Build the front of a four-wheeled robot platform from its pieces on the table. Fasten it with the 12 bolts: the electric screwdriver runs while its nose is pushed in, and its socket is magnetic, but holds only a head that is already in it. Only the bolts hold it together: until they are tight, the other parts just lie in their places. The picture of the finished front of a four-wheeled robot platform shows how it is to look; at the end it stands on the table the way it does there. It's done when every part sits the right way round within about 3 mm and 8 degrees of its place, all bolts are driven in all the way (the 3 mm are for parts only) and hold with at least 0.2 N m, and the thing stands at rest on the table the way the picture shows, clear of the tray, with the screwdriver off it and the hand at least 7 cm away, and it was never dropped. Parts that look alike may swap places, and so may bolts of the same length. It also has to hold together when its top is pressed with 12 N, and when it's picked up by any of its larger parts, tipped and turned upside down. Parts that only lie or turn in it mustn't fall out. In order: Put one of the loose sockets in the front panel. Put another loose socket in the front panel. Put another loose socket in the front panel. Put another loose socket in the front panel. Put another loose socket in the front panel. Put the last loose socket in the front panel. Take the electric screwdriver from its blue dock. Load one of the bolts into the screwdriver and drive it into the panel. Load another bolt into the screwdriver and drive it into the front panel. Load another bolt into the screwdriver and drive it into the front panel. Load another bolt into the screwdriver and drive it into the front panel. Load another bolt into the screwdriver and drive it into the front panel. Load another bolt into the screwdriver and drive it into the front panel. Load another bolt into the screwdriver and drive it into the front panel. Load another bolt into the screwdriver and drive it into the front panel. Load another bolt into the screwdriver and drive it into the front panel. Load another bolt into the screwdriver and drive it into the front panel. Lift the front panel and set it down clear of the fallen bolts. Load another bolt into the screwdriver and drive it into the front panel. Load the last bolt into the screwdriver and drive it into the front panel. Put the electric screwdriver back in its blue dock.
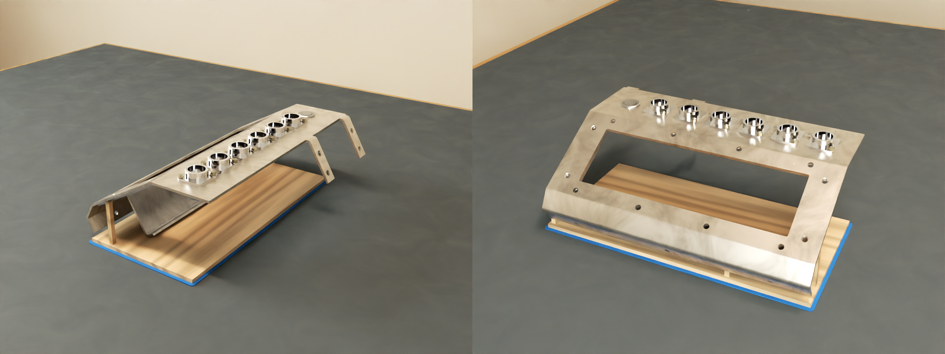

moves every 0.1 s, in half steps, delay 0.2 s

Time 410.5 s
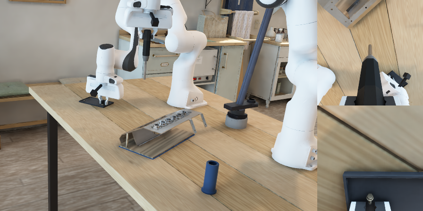C518 R444646689500600499409500542010e489511754 L493552634500600500404500471028e599494578

R500500500500500500491
hold
hold
hold
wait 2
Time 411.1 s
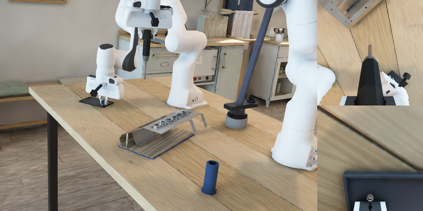C518 R444646689500600499409500542002e489511754 L493552634500600500404500471028e599494578

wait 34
R500488500
R501474499499502499500
R505456494497514497500
R509444487495530493500
R513450480494554486500
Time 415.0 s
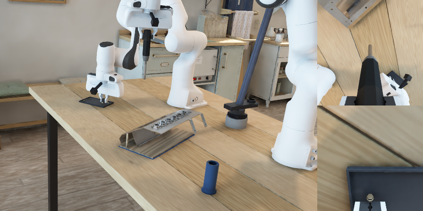C518 R444642689500600498410501543002e491510753 L493552634501600500404500471028e599494578

R517470472491574481500
R523482469492582476500
R521482471493584475500
R521482471496584472500
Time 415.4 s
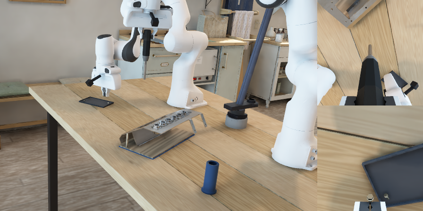C518 R448633684509599491438512578002e498503752 L493552634501600500404500471028e599494578

R521482471499582469500
R523484469501580466500
R521484471503580465500
R521484471507578463500
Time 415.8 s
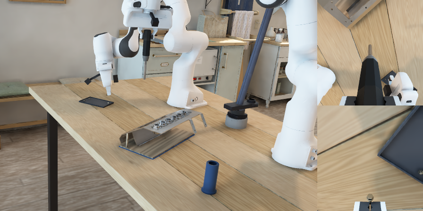C518 R453629677523595478508520598002e499502752 L493552634501600500404500471028e599494578

R521482471510576460500
R521482471512574457500
R521482471514574456500
R523482469516572453500
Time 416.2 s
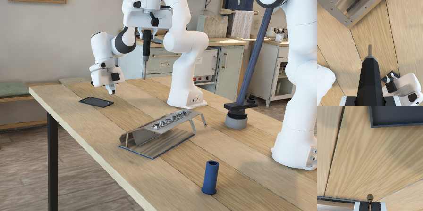C518 R457626671533589469559506581002e499502751 L493552634501600500404500471028e599494578

R521482471518570451500
R523482472521568448500
R523482472525566447500
R524482474526564445500
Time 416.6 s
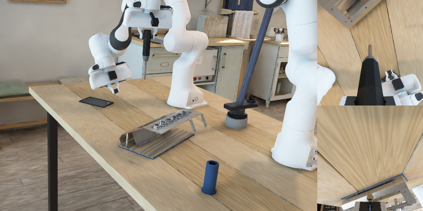C518 R462622665544580459588471537002e499501749 L493552634501600500404500471028e599494578

R524482474527562444500
R524482474529558442500
R523480472531554439500
R523480472533552438500
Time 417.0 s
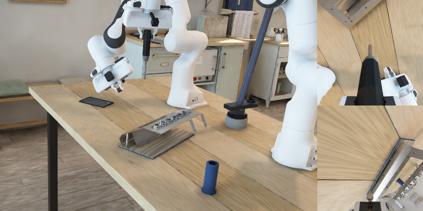C518 R467619659554569451573433487002e499499745 L493552634501600500404500471028e599494578

R523482472536550438500
R524482474537546436500e491502486
R525482476538544435500
R525482476538542432500
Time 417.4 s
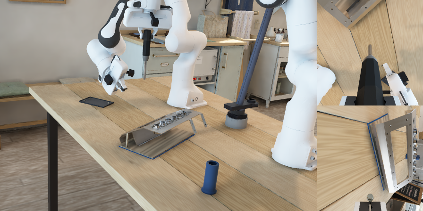C518 R472614653562555444524419447002e498498739 L493552634500600500404500471028e599494578

R526482475541538432500
R526480475542534430500
R526480475542530430500e486508492
R529480475542526430500
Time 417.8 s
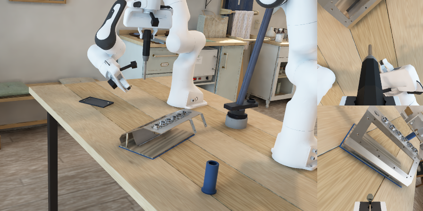C518 R478611648568540438467442426002e496498736 L493552634500600500404500471028e599494578

R533478470542522430500
R541480462530516449500
R549486456514508473500
R546490458504502490500
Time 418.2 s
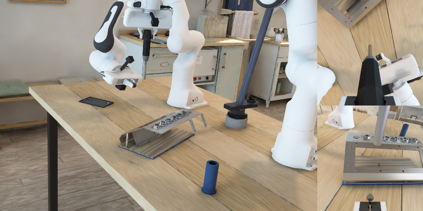C518 R484606642572524435435493425002e494499733 L493552634501600500404500471028e599494578

R533494470
R516498485
hold
hold
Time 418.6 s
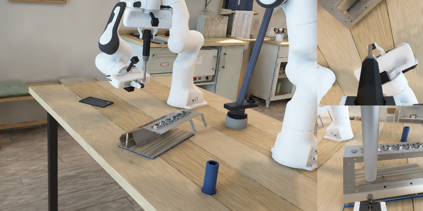C518 R493604634573521435433500426002e494498729 L493552634501600500404500471028e599494578

R500500500
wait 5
L500502500
L499508501
L499514501
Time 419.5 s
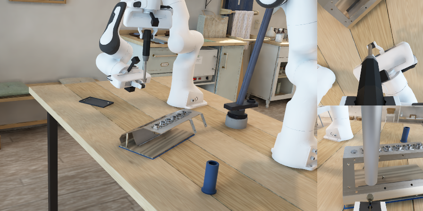C518 R493604634573521434433500426002e495498729 L493552634500600500404500471028e599494578

L499518501
L501516501
R500498500 L501510501
L501504501
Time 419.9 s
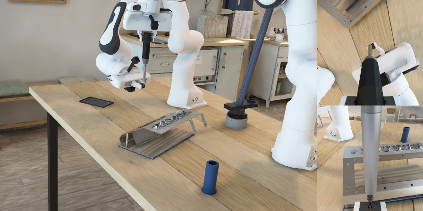C518 R493604634573521434433500426002e495498729 L493556634501600500404501471028e598494578

hold
hold
R500500500
hold
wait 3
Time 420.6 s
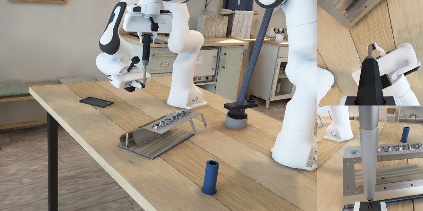C518 R493604634573521434433500426002e495498729 L493557634500600500404500471028e599494578

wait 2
L497498500
L497498500500490500500
L499500499500468500500
L500500500500446500500
L500500500499430501500
L501498501499424501500
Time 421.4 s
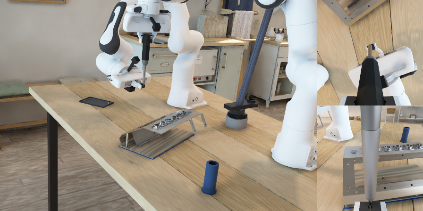C518 R493604634573521434433500426002e495498729 L493557634501600500413501450028e598494578

L500498500499422501500
L500498500499422501500
L500498500500424500500
L500500500499442501500
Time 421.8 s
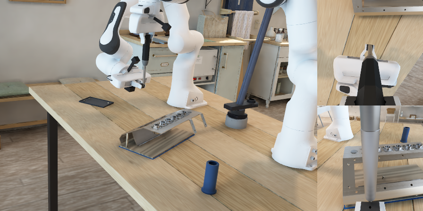C518 R493604634572521434433500426000e495498729 L493557634500600500449500414028e599494579

L500500500500482500500
L500498500500522500500
hold
L500498500500504500500
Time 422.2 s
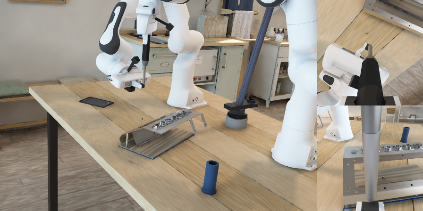C518 R493604634573521434433500426000e495498729 L493557634500600499475499403028e600494580

L500498500
hold
hold
R500500500500500500514
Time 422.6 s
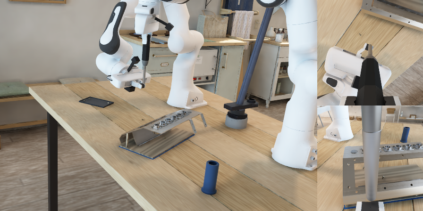C518 R493604634573521434433500426000e495498729 L493557634500600499470499405028e599494580

R500500500500500500510
hold
hold
hold
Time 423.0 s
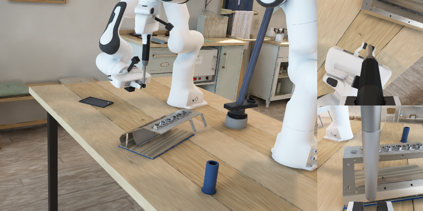C518 R493604634573521434433500426011e495498729 L493557634500600499470499405028e599494580

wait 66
R496500504 L500492500
R486500512 L503482500
R471502525501500501508 L503474500503500500500
R455504540503500506500 L501472499
R443512550509498517500 L501478499
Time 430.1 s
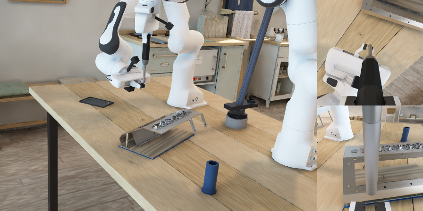C518 R491604636573521434433500426010e495498730 L493555634500600500470499405028e600493579

R434526556518498530500
R432538565526496543500
R434542572530494550500
R435544576533492552500
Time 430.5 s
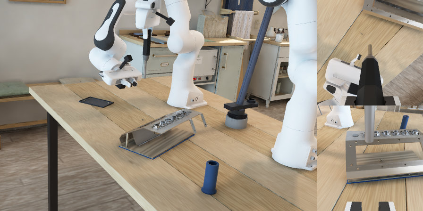C518 R480607645570534437434497425018e499495729 L493551634500600501470500405028e601493579

R437546578533490552500
R440548580535490554500
R444546584536490552500
R450546587537488551500
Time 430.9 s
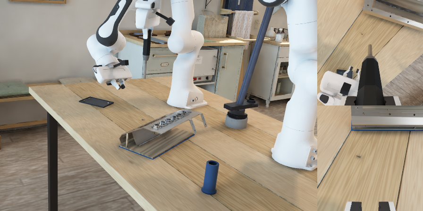C518 R466616661554569451440491421018e507490723 L493551634500600500470500405028e600493579

R454546588539488552500
R459542582537488548500
R468536574533490541500
R473534568530490536500
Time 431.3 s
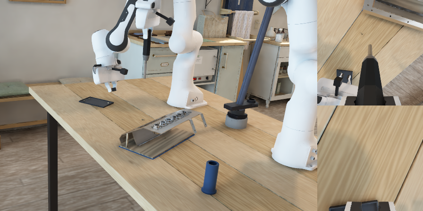C518 R454627682523595479451493413018e511488719 L493551634500600500470500405028e601493579

R484542547521492527500
R494552527512496516500
R500550511506498508500e446528502
R500538506
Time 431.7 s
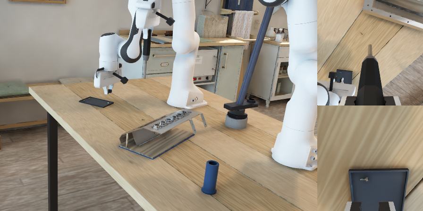C518 R448635694502600498457499410018e504492720 L493551634500600500470500405028e601493579

R500520500
R501508499
hold
hold
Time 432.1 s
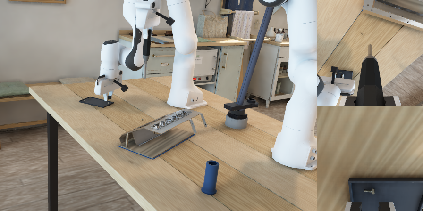C518 R448642695499600499457499409018e498495720 L493551634500600500470500405028e600493579

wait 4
R500504500500498500500
R501508499
R503510500501498499500
hold
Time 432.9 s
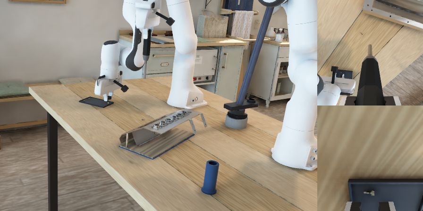C518 R448642695499600499458499409018e498495720 L493551634500600500470500405028e600493579

R500502500
hold
hold
hold
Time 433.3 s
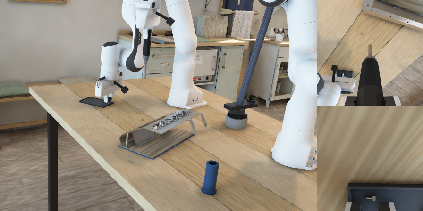C518 R449644695500600500459500409018e497496719 L493551634500600500470500405028e600493579

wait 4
R499502499
R497504500
hold
R500504500499500501500
hold
R500504500
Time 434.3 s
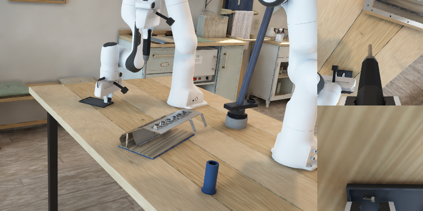C518 R448644695500600500459500409018e496496719 L493551634500600500470500405028e600493579

hold
R500504500
hold
hold
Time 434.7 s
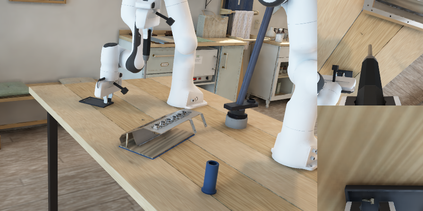C518 R448645695499600499459499409018e495497719 L493551634500600500470500405028e600493579

R500500500
R500502500
hold
hold
hold
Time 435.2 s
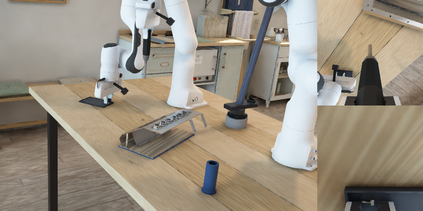C518 R448645695499600499459499409018e495497719 L493551634500600500470500405028e600493579

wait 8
R500502500
hold
hold
R500500500
hold
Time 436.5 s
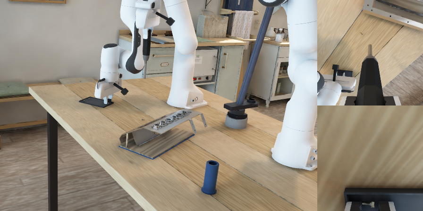C518 R448646695499600499459499409018e494497719 L493551634500600500470500405028e600493579

hold
hold
hold
R500502500
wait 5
R500500500500500500497
hold
hold
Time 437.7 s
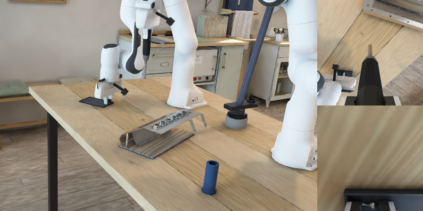C518 R448646695499600499459499409018e494498719 L493551634500600500470500405028e600493579

R500500500500500500497
hold
R500500500500500500497
hold
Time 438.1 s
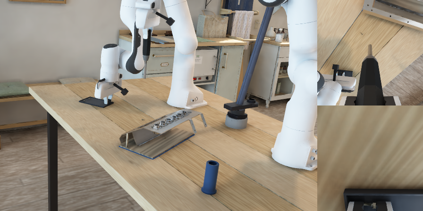C518 R448646695499600499459499409013e494498719 L493551634500600500470500405028e600493579

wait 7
R499498499
R496492499
R490492499
R484498499501502501500
R487502499
R493502499
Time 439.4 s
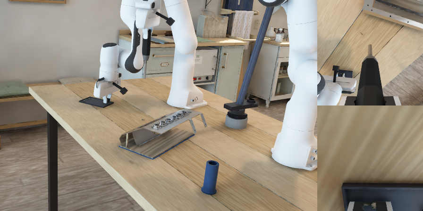C518 R447645695499600499459499409013e495497719 L493551634500600500470500405028e600493579

L500498500
R500502500
hold
hold
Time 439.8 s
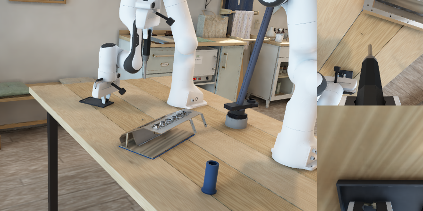C518 R446645695499600500458500409013e494498719 L493551634500600500470500405028e600493579

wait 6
R500502500
hold
R500502500
hold
hold
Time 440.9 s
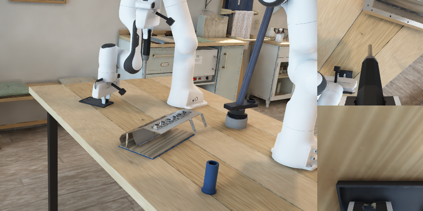C518 R446646695499600500458500409013e493498718 L493551634500600500470500405028e600493579

hold
hold
R500500500500500500506
hold
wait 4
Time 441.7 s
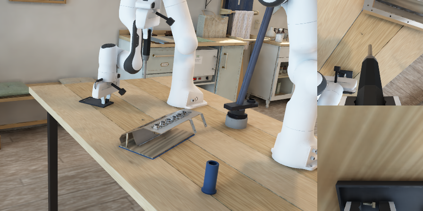C518 R446646695499600500458500409019e493498718 L493551634500600500470500405028e600493579

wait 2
R500498500
R500488500500498500500
R501476501500492500500
R500478500500470500500
R500490500500446500497
R501500501501430499500
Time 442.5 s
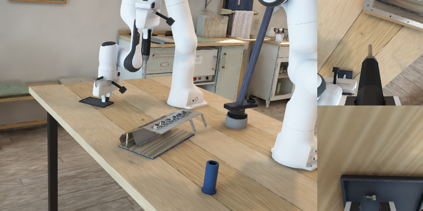C518 R446643695499600500463499407019e496496719 L493551634500600500470500405028e600493579

R501500501501424499500
R501500501500420500500
R501500501499420499497
R500500500499422499500e496506528
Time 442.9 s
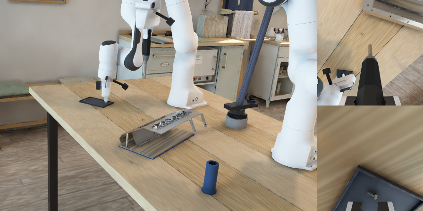C518 R446642695499600501515501401016e496496723 L493551634500600500470500405028e600493579

R500500500500422500497
R501500501500422500500
R501500501500422500500
R500500503500422500500
